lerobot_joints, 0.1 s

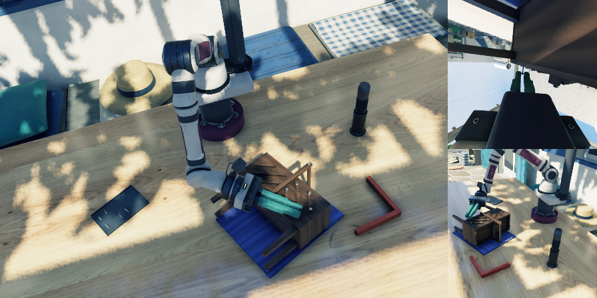R joints 17 51 111 80 85 -9, 490 88 143, 57 79 -22, -82 58 -3, 6. Camera 971 -83 947, -67 5 -74, 24 96 -14
{"j1.pos": 16.6, "j2.pos": 51.4, "j3.pos": 111.1, "j4.pos": 79.6, "j5.pos": 85.5, "j6.pos": -9.3, "grip.pos": 8}

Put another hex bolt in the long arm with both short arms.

{"j1.pos": 16.6, "j2.pos": 51.3, "j3.pos": 111.3, "j4.pos": 79.6, "j5.pos": 85.5, "j6.pos": -9.5, "grip.pos": 0}
